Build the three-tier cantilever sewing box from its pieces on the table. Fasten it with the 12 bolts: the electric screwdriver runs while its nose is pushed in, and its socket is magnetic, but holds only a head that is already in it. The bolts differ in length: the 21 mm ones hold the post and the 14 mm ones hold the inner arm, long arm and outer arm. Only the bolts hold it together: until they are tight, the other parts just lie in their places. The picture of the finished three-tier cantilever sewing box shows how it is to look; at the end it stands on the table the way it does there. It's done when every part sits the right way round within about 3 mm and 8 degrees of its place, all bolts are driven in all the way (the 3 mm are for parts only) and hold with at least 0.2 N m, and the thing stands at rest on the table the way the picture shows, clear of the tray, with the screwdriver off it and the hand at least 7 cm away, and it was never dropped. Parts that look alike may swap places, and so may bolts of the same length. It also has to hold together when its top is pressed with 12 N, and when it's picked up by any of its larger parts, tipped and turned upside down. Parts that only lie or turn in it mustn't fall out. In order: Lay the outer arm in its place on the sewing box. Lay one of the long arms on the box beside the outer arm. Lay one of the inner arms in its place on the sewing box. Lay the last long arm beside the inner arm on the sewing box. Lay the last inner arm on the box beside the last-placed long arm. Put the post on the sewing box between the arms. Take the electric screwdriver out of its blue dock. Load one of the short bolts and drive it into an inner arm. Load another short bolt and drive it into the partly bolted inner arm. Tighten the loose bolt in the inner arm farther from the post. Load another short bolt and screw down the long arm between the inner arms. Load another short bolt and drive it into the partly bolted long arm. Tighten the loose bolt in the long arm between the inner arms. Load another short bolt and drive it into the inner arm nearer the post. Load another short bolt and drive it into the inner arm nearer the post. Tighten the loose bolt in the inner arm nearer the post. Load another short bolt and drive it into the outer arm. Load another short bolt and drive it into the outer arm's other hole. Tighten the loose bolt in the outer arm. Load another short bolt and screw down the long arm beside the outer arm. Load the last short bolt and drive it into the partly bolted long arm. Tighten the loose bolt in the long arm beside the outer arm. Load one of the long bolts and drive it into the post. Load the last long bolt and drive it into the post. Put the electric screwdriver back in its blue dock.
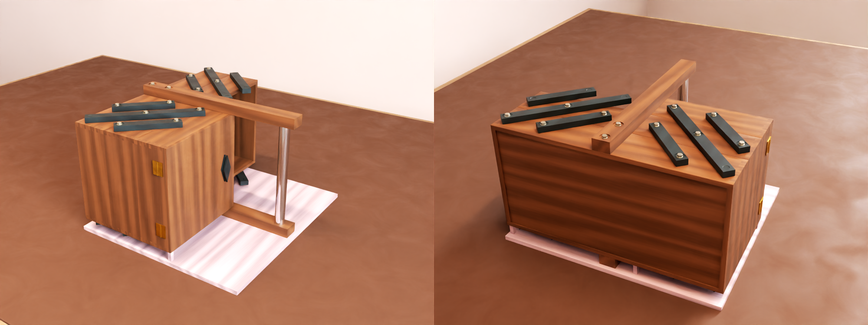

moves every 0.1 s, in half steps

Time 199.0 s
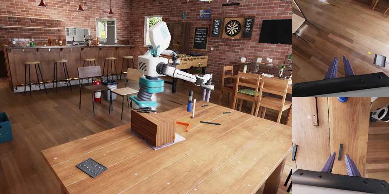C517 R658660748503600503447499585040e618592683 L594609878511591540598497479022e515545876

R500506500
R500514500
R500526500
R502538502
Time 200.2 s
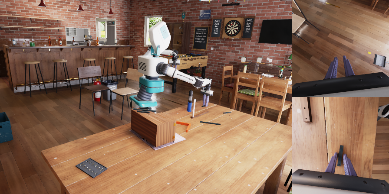C517 R658674748503600502448500585015e617597685 L594609878511591540598497479022e515545876

R500500500
R500500500500498500493
R500500500500500500493
R500500500500500500494
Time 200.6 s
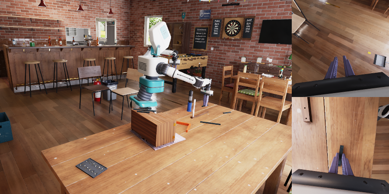C517 R658674748503600502447500585013e617597685 L594609878511591540598497479022e515545876

hold
hold
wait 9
Re502490498
hold
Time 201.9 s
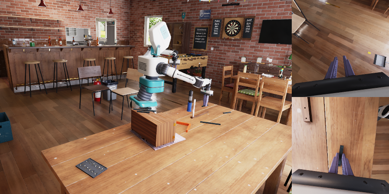C517 R658674748503600503447499585013e617596685 L594609878511591540598497479022e515545876

hold
hold
hold
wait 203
R500496500 L500498498500504500500
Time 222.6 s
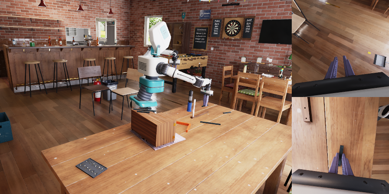C517 R658674748503600503447499585013e617596685 L594609878511591540598497479022e515545876

R500488500 L498496494498510498500
R498472504502502500500 L498492488498520496500
R494458506502502502500 L497490480498530494500
R484450516504504508500 L497484474498542490500
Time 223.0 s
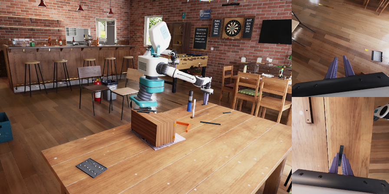C517 R658668749503600504448498585013e618594684 L594607875519591537594494465022e510546877

R471446527506510514500 L497482468498552488500
R455444545507514520500 L495480462498556486500
R442448556509516526500 L495478460500556486500
R438450564511518530500 L495476462504554484500
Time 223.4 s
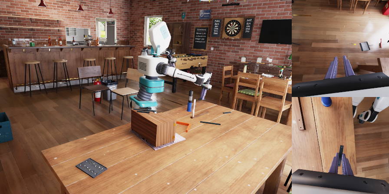C517 R649656758489599510457487589013e619591688 L593603865541588524571486431022e495551881

R438452564511518532500 L495478462508554482500
R436450564511518532500 L495476462511554480500
R432448562509518530500 L495474464513552478500
R432448562507518532500 L495474464515552476500
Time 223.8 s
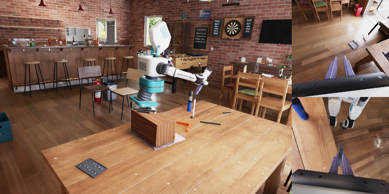C517 R635644772469593520475472593013e620591694 L591597855561579510535485408022e481558883

R434450564507516534500 L493476462517550476500
R436450564507516534500 L493478464517544476500
R436446562505516534500 L493480470515538478500
R438444562505516534500 L495484478510528484500
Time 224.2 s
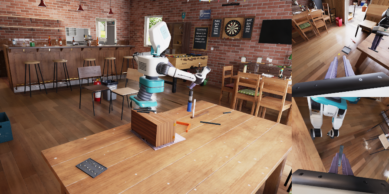C517 R621633786449581529495464593013e620592702 L588591846575566496500494400022e469566881

R440448562505516534500 L496490486508518488500
R440448562503514534500 L498496492504510494500
R438446562503512534500
R438444564503512536500
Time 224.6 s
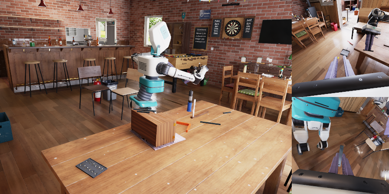C517 R608621800434565537515463592013e619594709 L587590844578562492491498400022e465568880

R438444564501512536500
R438444564501510536500
R438446564501510536500
R444448559499508534500
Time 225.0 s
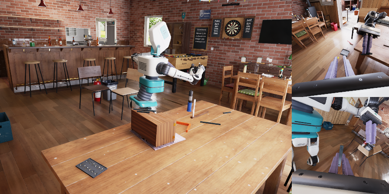C517 R594608814422545543531470590013e616597718 L587590844578562492491498400022e465568880

R453454549499506530500
R465466537499506524500
R477478525500504516500
R488488514502502508500
